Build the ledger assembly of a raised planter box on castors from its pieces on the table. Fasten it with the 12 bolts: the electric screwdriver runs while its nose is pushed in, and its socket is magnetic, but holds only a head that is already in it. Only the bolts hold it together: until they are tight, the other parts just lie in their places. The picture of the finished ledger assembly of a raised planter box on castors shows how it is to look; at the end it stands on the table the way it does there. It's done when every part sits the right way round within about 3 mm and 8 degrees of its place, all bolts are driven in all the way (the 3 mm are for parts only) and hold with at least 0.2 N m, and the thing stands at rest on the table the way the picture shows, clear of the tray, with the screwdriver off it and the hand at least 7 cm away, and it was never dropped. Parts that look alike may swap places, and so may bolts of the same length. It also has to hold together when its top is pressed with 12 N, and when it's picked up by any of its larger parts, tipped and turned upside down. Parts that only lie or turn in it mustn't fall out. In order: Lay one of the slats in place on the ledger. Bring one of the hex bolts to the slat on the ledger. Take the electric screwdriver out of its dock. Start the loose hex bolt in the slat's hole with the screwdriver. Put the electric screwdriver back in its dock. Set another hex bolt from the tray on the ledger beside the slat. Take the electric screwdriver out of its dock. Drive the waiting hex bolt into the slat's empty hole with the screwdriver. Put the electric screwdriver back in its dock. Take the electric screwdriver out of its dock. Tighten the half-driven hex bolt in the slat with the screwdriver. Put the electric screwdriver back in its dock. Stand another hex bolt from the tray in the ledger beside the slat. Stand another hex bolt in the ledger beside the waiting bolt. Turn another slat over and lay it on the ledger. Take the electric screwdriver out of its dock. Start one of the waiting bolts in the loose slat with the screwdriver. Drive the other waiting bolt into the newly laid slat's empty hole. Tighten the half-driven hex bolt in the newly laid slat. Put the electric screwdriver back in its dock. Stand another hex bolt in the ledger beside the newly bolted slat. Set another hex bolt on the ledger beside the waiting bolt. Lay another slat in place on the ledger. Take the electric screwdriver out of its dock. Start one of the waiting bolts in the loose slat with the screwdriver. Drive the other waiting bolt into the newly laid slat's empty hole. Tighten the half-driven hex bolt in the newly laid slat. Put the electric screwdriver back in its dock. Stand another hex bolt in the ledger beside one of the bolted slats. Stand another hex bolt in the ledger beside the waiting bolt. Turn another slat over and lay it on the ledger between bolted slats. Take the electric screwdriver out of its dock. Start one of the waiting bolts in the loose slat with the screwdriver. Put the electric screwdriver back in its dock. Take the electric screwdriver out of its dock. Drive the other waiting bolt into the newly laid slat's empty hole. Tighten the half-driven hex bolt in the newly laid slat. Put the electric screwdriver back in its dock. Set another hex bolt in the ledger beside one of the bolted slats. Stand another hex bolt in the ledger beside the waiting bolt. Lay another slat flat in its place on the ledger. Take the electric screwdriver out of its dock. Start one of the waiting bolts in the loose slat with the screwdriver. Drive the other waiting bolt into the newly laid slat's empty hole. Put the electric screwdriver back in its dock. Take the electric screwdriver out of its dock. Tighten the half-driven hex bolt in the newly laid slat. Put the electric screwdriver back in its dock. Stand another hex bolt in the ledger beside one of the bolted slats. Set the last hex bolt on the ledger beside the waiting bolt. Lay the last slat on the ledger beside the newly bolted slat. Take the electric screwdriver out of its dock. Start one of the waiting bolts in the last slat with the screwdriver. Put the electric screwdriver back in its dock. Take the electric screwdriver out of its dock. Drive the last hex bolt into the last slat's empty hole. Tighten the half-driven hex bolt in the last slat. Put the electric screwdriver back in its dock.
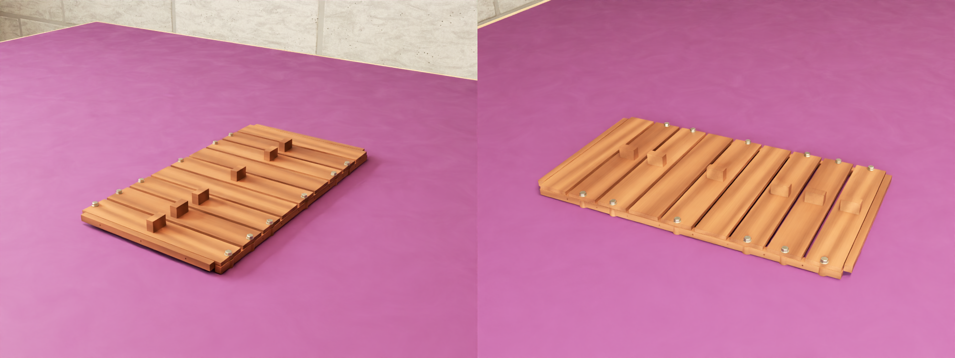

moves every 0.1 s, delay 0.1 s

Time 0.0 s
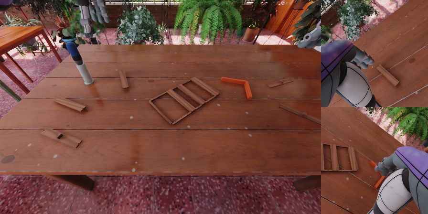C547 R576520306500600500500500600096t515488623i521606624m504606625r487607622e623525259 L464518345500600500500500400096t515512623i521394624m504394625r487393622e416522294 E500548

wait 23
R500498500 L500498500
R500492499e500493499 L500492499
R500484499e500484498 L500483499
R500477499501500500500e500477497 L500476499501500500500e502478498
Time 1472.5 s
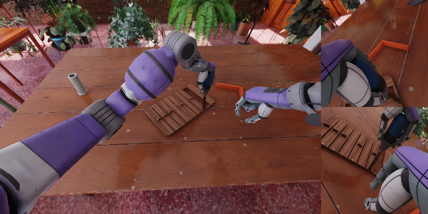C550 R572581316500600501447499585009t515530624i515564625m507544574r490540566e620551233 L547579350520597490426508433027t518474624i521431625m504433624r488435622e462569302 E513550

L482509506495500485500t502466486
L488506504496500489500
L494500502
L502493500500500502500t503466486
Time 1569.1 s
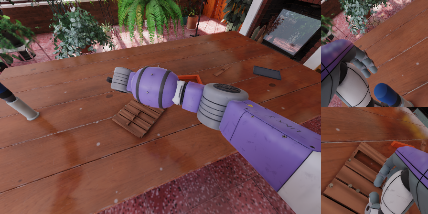C550 R487605361503600505555494583004t518533606i518561608m506544574r490540566e539553304 L358552339505600498535496407058t515490624i521417625m504417625r488416622e386537255 E495550

hold
hold
hold
hold
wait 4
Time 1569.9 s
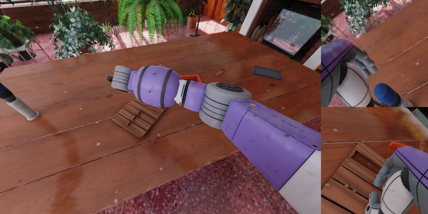C550 R488605360504600505555494583004t517533606i518561608m506544574r490540566e540553304 L358552339505600498535496407058t515490624i521417625m504417625r488416622e386537255 E495550

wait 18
R500496500
R501488501
R501481501
R500481500e503488505
R500485500
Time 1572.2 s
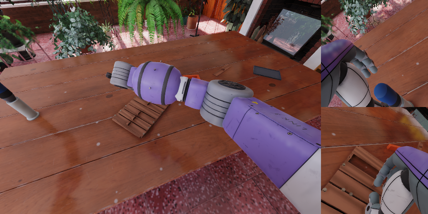C550 R488600361503600505555494583004t517533606i518561608m506544574r490540566e541551305 L358552339505600498535496407058t515490624i521417625m504417625r488416622e386537255 E495550

hold
R500498500
hold
hold
hold
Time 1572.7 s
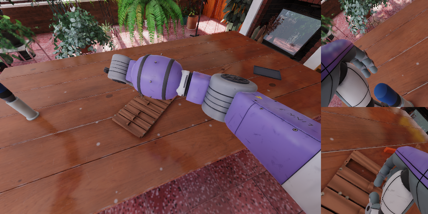C550 R488596361504600505555494583004t517533606i518561608m506544574r490540566e541548306 L358552339505600498535496407058t515490624i521417625m504417625r488416622e386537255 E495550

Rt501496505i499504506
Rt501485514i497518515
Rt501470518i497534516
Rt498465512i498534509
Rt498472503i500525500
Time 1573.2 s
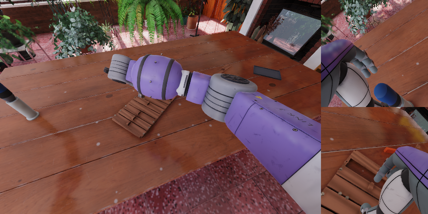C550 R488596361504600505555494583029t518518620i515581623m506544574r490540566e541548306 L358552339505600498535496407058t515490624i521417625m504417625r488416622e386537255 E495550

Rt497485499
Rt498492498
Rt499496499
hold
R501499500t500502501i500497501
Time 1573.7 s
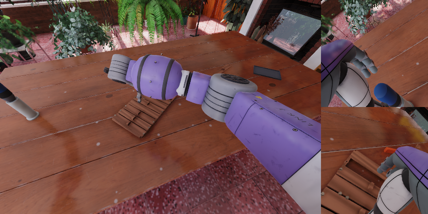C550 R488596361504600505555494583071t515488623i515605623m506544574r490540566e541548306 L358552339505600498535496407058t515490624i521417625m504417625r488416622e386537255 E495550

R504493501t500501501i500499501
R509488503500501500500t500507502i500491502
R522490508499503500500t500504501
R535497513499505501500t500509501i500491501
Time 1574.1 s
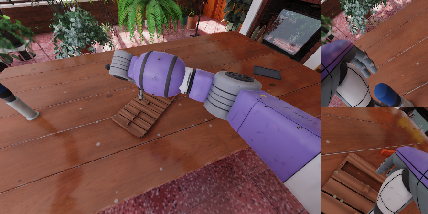C550 R491593361504600505556494583065t515492624i515600625m506544574r490540566e543547307 L358552339505600498535496407058t515490624i521417625m504417625r488416622e386537256 E495550

R541500514500506501500t500512500i500490500
R541501514500507500500i500494500
R541501514500507500500t500509500i500492500e525497500
R543501514499507500500t500510500i500489500
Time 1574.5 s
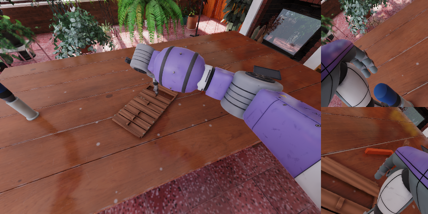C550 R508593368503600504564495577047t515504625i515589626m506544574r490540566e554548307 L358552339505600498535496407058t515490624i521417625m504417625r488416622e386537255 E495550

R543500514499506501500t500511500i500489500
R544500515500506501500t500509500i500489500
R545501514500507500500t500509500i500488500
R546501511500507500500t500509500i500487500e524496496
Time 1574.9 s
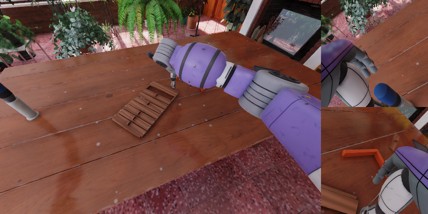C550 R527593374502600503571496571029t515516625i515575626m506544574r490540566e565547306 L358552339505600498535496407058t515490624i521417625m504417625r488416622e386537255 E495550

R548501509500507500500t500509500i500494500
R548500507500507500500t500504499i500498499
R548501507500508500500t501510498i502488497m500500499r500500499
R549500508500508501500t502521494i504476492m500500497r500500497e521495493
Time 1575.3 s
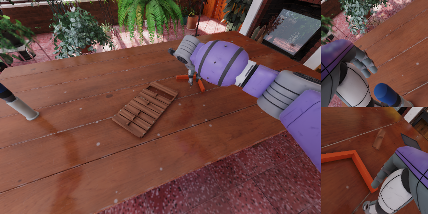C550 R547593377503600503578496563015t515525624i515566625m506544574r490540566e575546304 L358552339505600498535496407058t515490624i521417625m504417625r488416622e386537255 E495550

R547500505499507501500t503531488i505468486
R546500503500507500500t503526489m500500497r500500497
R547502499500508500500t499490503i497516505m500500502r500500502
R550501497500508500500r500500503
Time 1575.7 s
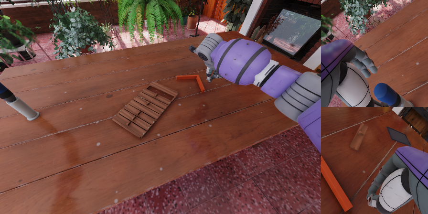C550 R565594380502600502584497555000t516540621i518548620m506544571r490540563e584545301 L358553339505600498535496407058t515490624i521417625m504417625r488416622e386538255 E495550

R550501495500508500500e522496489
R549501493500508501500
R549500491500508501500t500499501
R547501488499507500500
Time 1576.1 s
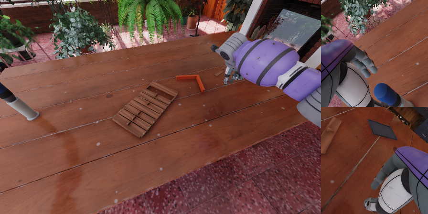C550 R589594377501600501590499543010t515529624i516564625m506544574r490540566e593543296 L358553339505600498535496407058t515490624i521417625m504417625r488416622e386538255 E495550

R546501487499507500500
R548501486500508500500e519495486
R547501487500508500500
R548500487500507501500
